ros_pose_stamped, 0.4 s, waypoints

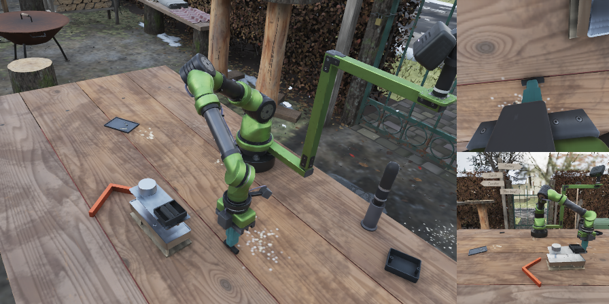R 317 288 34, -1 0 -100, 8 -100 0, 0. Camera 760 763 756, -53 -63 -56, -79 60 7
pose: {position: {x: 0.3167, y: 0.2875, z: 0.0336}, orientation: {x: -0.999, y: -0.039, z: 0.003, w: 0.000}}
gripper: {position: 0.0000}

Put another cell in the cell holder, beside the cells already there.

pose: {position: {x: 0.3224, y: 0.2886, z: 0.0257}, orientation: {x: -0.999, y: -0.039, z: 0.003, w: 0.000}}
